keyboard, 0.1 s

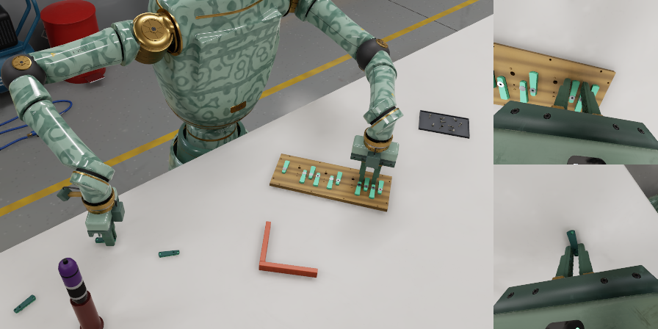R -320 932 741, 0 100 0, 0 0 100, 11. L 328 920 935, 0 100 0, 96 0 -29, 21. Base. Camera 1704, 0 68 73, 100 -1 0

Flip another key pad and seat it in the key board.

R> r2 x3 L> r2 x1
